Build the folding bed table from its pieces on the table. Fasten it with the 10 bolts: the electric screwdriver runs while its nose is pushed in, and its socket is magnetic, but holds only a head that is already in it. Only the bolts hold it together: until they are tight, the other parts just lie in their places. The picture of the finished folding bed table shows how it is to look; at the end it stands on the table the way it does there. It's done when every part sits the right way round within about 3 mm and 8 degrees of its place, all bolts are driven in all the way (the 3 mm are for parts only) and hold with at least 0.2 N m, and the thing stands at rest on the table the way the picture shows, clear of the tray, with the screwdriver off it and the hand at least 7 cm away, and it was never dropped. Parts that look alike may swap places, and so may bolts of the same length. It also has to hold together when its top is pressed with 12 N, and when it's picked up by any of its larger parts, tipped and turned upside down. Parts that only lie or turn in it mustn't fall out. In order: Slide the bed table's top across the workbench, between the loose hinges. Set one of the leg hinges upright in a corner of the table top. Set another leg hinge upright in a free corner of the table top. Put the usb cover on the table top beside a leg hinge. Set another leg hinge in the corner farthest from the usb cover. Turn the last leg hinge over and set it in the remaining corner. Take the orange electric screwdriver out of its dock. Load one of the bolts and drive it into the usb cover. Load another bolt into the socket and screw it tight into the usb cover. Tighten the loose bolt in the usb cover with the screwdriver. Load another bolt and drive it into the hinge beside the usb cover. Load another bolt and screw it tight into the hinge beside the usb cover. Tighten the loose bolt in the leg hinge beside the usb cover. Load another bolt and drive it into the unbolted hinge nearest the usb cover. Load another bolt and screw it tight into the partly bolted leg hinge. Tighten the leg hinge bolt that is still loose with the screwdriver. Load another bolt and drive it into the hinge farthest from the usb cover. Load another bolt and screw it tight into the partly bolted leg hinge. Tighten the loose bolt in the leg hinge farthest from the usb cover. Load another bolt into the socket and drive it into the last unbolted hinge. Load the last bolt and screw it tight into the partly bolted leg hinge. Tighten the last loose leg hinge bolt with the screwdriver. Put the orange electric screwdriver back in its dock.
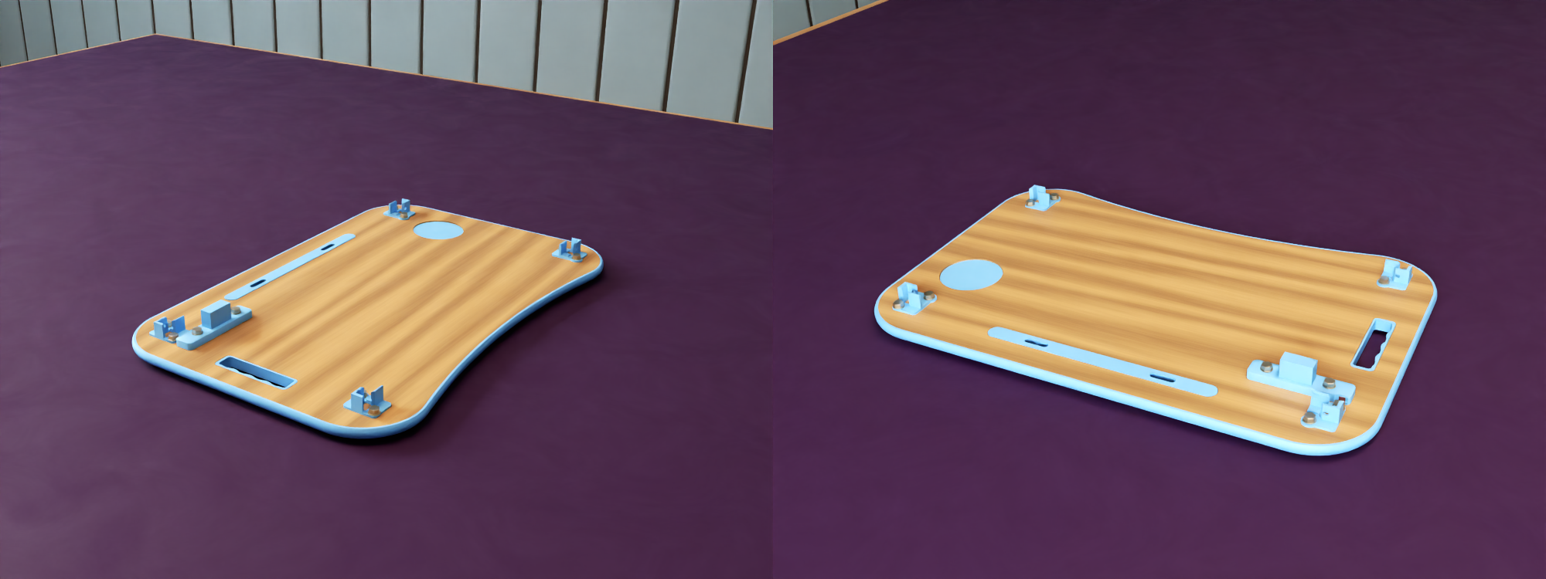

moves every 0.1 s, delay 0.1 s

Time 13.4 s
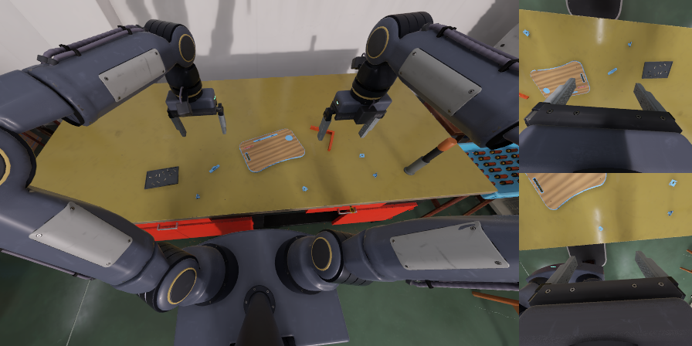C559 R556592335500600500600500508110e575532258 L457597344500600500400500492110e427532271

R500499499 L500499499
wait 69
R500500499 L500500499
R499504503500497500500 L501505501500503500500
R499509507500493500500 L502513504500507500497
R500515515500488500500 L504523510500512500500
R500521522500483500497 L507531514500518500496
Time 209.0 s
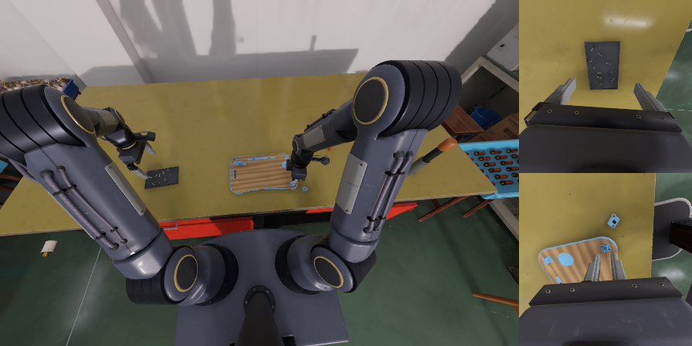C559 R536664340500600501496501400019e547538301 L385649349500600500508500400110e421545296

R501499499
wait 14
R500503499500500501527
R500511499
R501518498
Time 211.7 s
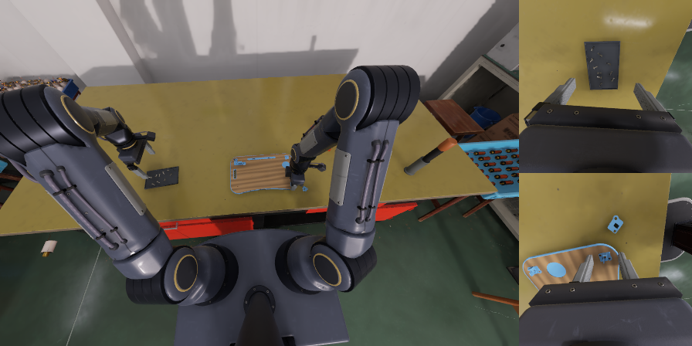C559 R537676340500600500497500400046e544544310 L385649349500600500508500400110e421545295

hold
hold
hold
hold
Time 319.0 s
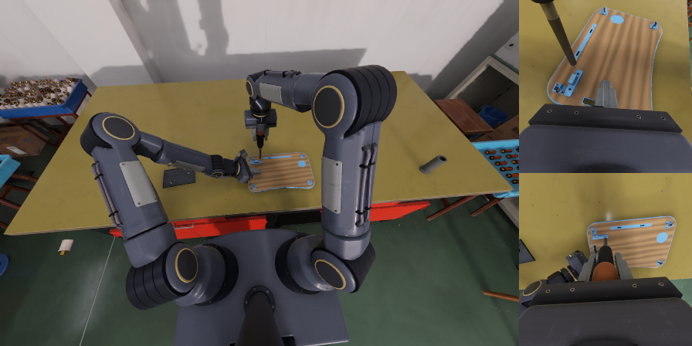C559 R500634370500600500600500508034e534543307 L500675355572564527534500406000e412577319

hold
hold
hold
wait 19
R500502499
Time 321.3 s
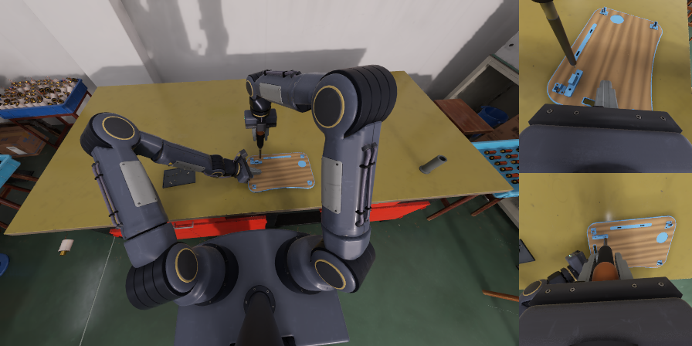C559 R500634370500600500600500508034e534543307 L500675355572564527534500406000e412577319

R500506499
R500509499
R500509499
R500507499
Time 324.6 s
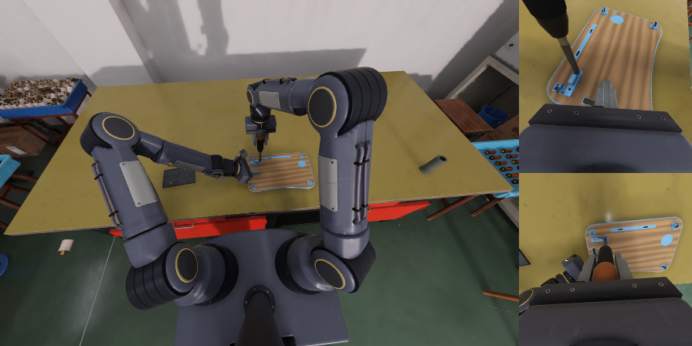C559 R500642370500600500600500508034e533545309 L500675355572564527534500406000e412577319

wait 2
R501500499
R501500500
R500500501
hold
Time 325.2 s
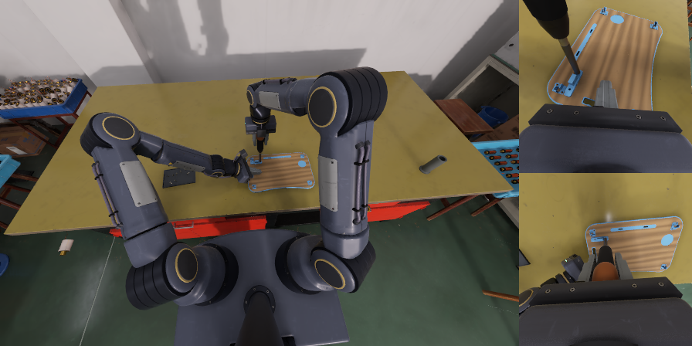C559 R500642370499600500600501508034e533545310 L500675355572564527534500406000e412577319

R499500500
R499500499
R500500498
R500500498
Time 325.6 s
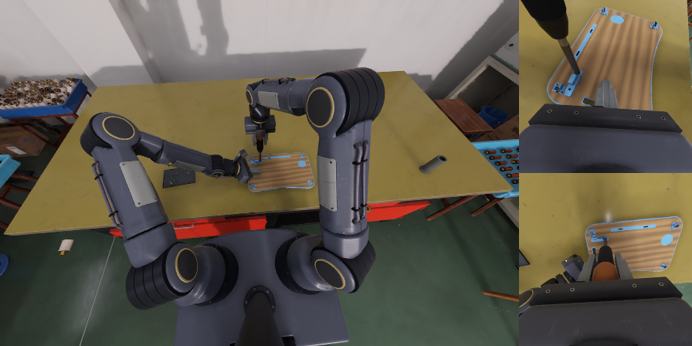C559 R500642370500600500600500508034e532545309 L500675355572564527534500406000e412577319

hold
R500501499
R501503500
R501504500
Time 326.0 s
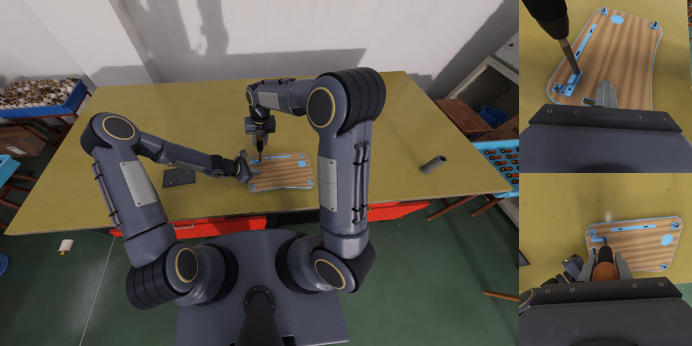C559 R500642370500600500600500508034e532545309 L500675355572564527534500406000e412577319

hold
hold
hold
hold
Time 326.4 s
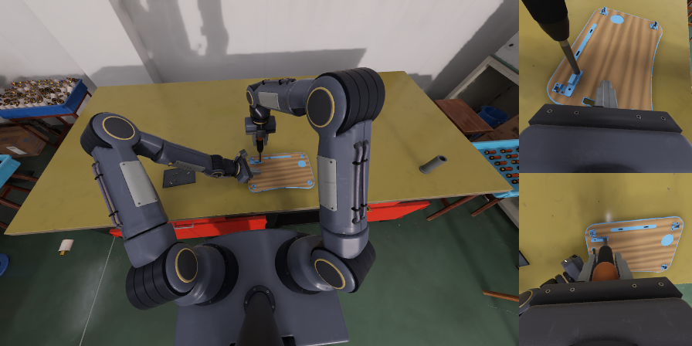C559 R500642370500600500600500508034e532545310 L500675355572564527534500406000e412577319

hold
hold
hold
hold
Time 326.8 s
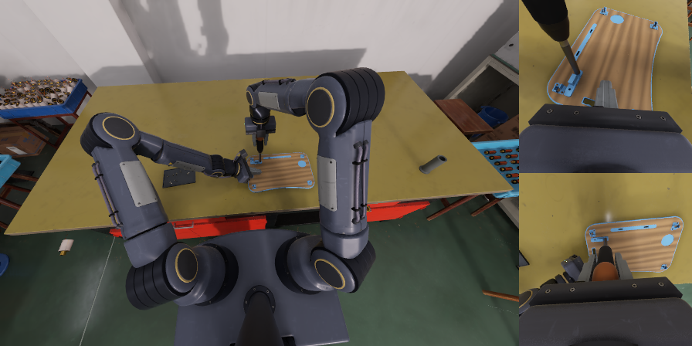C559 R500642370500600500600500508034e532545310 L500675355572564527534500406000e412577319

R501502499
hold
hold
hold
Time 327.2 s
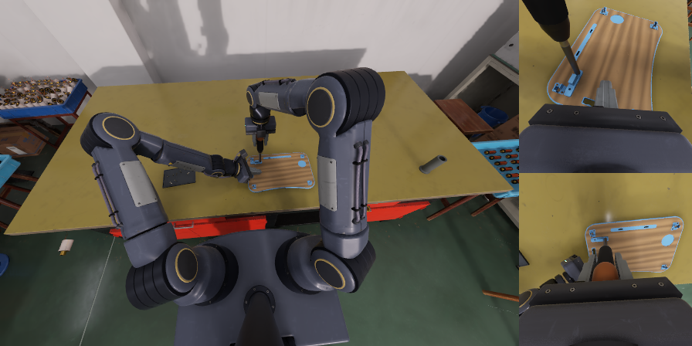C559 R500643370500600500600500508034e532545310 L500675355572564527534500406000e412577319

hold
hold
hold
hold
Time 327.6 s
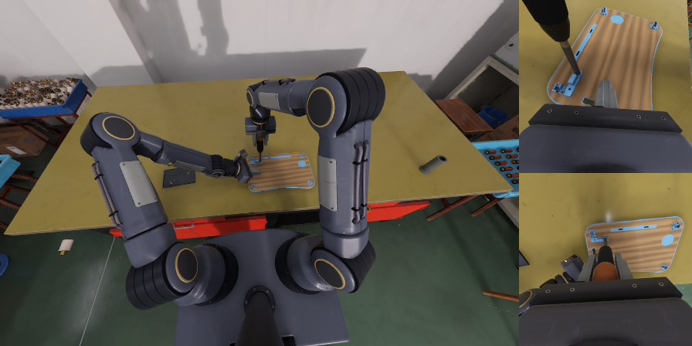C559 R500643370500600500600500508034e533545310 L500675355572564527534500406000e412577319

hold
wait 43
R500500499
R500497499
R501494499
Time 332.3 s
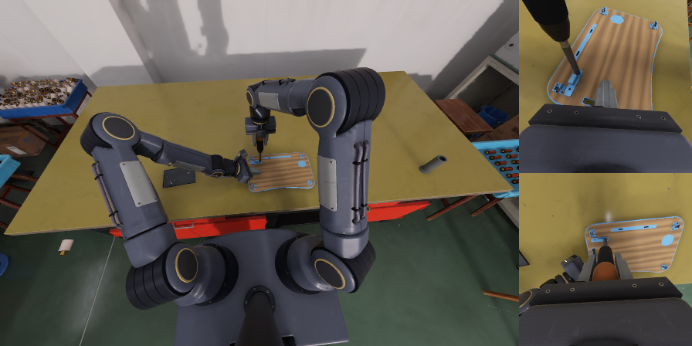C559 R500642370500600500600500508034e532545309 L500675355572564527534500406000e412577319

R501489499
R501486499
R500488500
R500489500 L500501498499500501514
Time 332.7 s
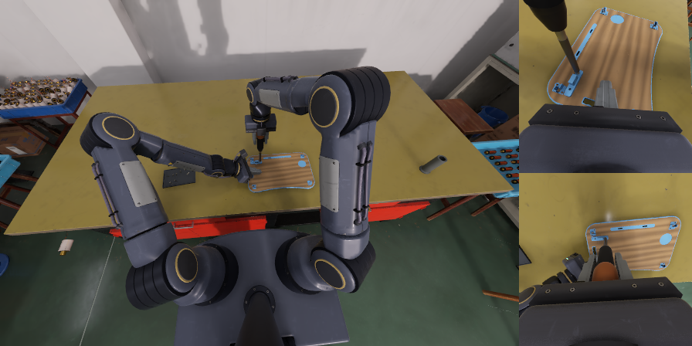C559 R500639370500600500600500508034e533544308 L500675355572564527534500406000e412577319

R500489500 L500498498499500501507
R502488498 L500493499500501501508
R506483494 L498485500500503502500
R513478490 L493482499499505505500
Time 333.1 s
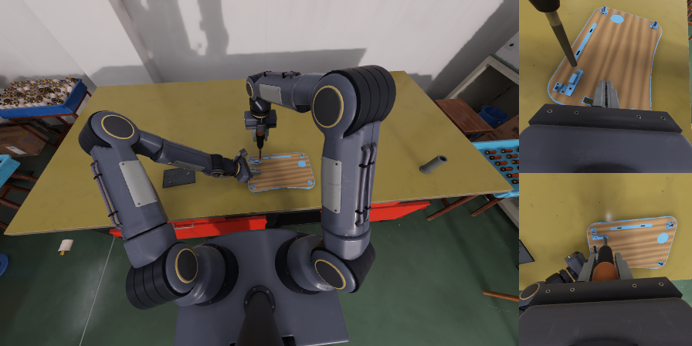C559 R500634369500600500600500508034e535542305 L499673355572565525533500406008e416571317

R521475485 L487482497498509509503
R527473481 L480483497497514513500
R533471478 L472485497496519518500
R534473477 L466490496497521522500
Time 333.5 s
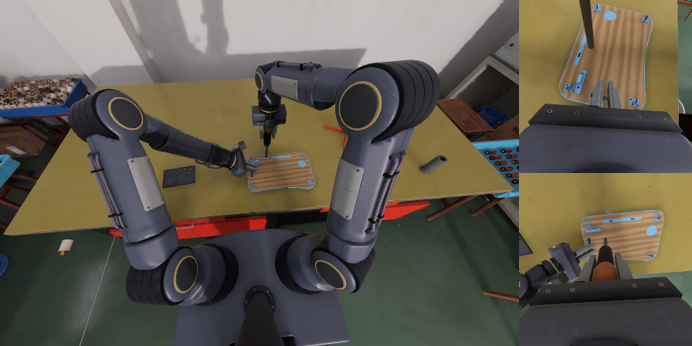C559 R510623363499600500600501508034e545535295 L492665354564576512517501401008e436553310

R530477478 L462494497499522524500
R523482481 L460497499501523524500
R515488487 L459500500503523524500
R508492492 L459502500505524523500
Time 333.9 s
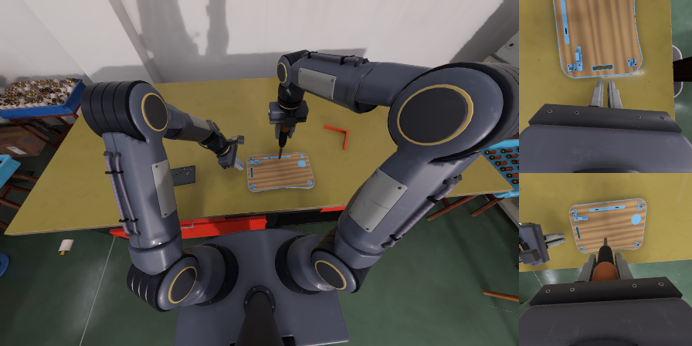C559 R522614354499600500600501508034e554532286 L475662354535594495483501401008e450548306

R503496496 L460502501506525520500
L461501502507526516500
L460501502506528512500
L462500502505529508500
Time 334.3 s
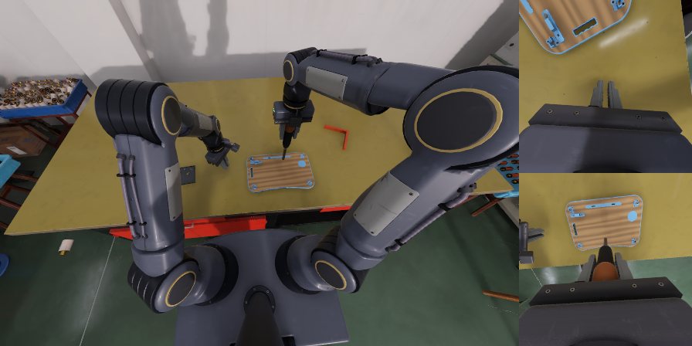C559 R523613353500600500600500508034e555531285 L458663355506600497447501415008e452546304

L464500502503531504500
L465501502501532501500
L466501501500532500500
L466501501500533500500
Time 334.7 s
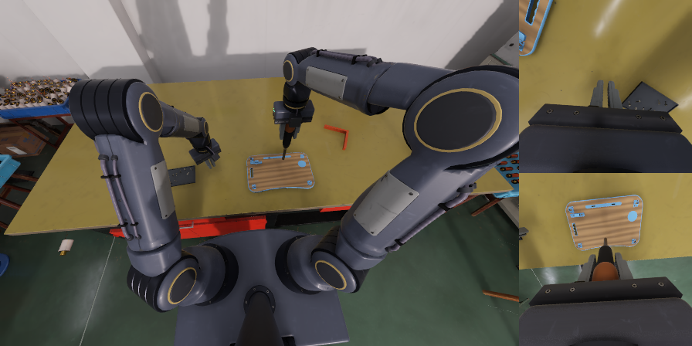C559 R523613353500600500600500508034e555531285 L442663356501600500414500449008e440546304

L467502501500532500500
L467504500500532500500
L466507500501533500500
L467509500501531500500
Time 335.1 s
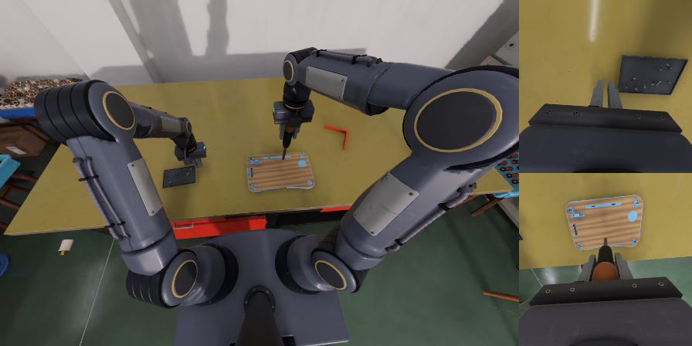C559 R523613353500600500600500508034e555531285 L427665357501600499400501497008e427549304

L472509501500527500500
L479508501500522500500
L486506500500515500500
L491503499500509501500
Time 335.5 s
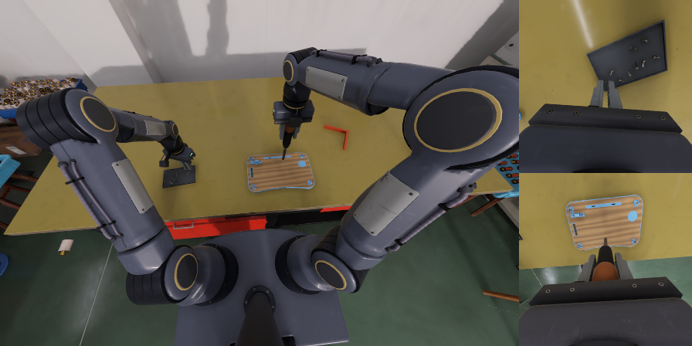C559 R523613353500600500600500508034e556531285 L416669358501600499406501534008e419553304

L496500500
hold
hold
hold
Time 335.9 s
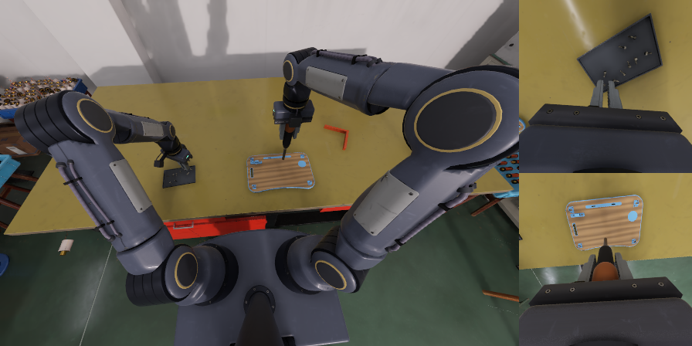C559 R523613353500600500600500508034e555531285 L414670358500600499408501538008e419553305

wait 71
L501500499
L501505499500503500500
L502510498500505500500
L502515499500506500500
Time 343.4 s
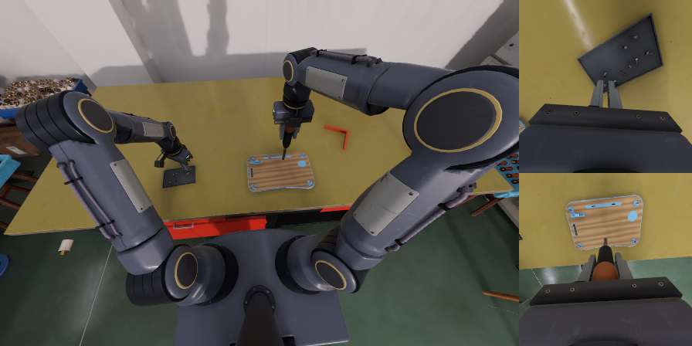C559 R523613353500600500600500508034e555531285 L415671358500600499409501541008e418555306

L502518499501505500500
L501514499501503500500
L501508499
L501503499
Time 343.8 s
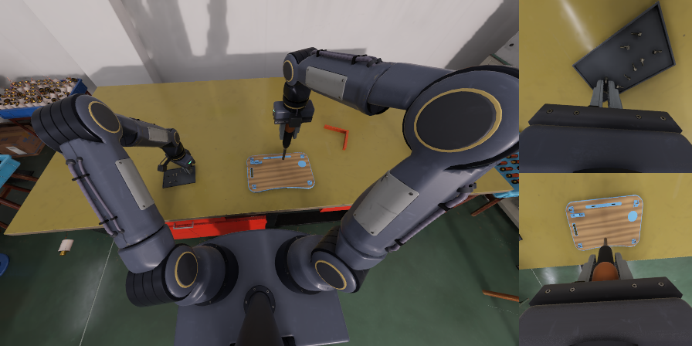C559 R523613353500600500600500508034e556531285 L415678357500600500411500547008e418558309

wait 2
L500500499500500500503
L500500499500500500503
L500500499500500500503
L500500499500500500503
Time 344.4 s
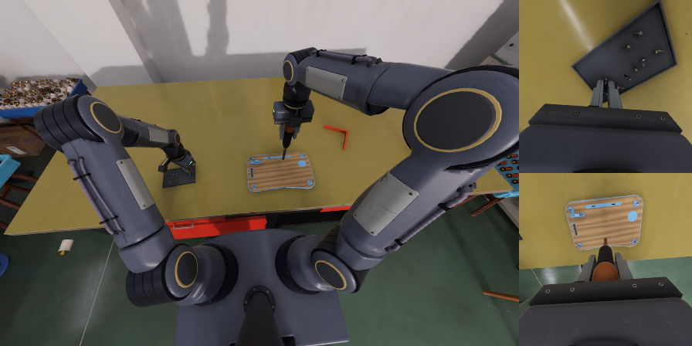C559 R523613353500600500600500508034e555531285 L415678358500600500412500547009e418558309

L500500499500500500503
L500500499500500500496
hold
hold
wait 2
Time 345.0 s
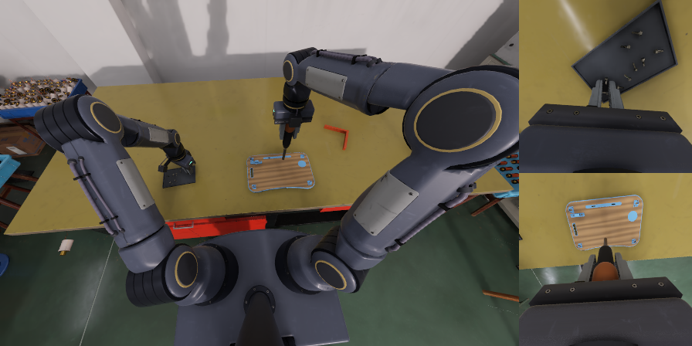C559 R523613353500600500600500508034e555531285 L415678358500600500412500547004e418558309

L500500498
L499500496
L498500495
L499500496
